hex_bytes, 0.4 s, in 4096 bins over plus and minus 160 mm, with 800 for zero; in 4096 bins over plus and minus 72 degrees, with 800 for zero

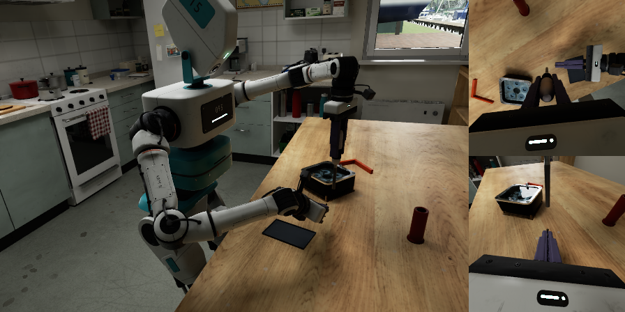R 264 580 901, 59 51 63, 66 15 -73, 2. L 306 396 938, -1 100 0, -68 -1 -73, 29. Base. Camera 650, -2 39 92, 100 5 0

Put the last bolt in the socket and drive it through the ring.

9117FF8D182A99E70FFFF86C895816800800800FF7800800800
